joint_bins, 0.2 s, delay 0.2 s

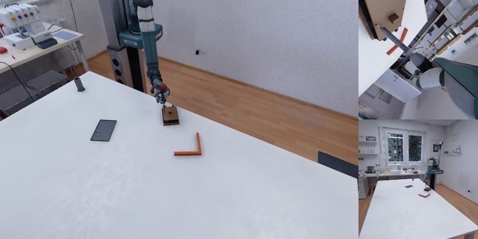R joints 45 58 107 -77 -86, 512 -496 168, 14 -99 -1, 99 14 7, 0, tips 35 65 102, 20 40 65, 5 40 64. Torso joints 641. Base. Camera 942 -1101 780, -31 63 -71, 89 46 2

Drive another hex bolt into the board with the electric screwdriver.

129 128 129 127 128 0 128 128 128 128 128 128 128 128 128 128 128 128 128
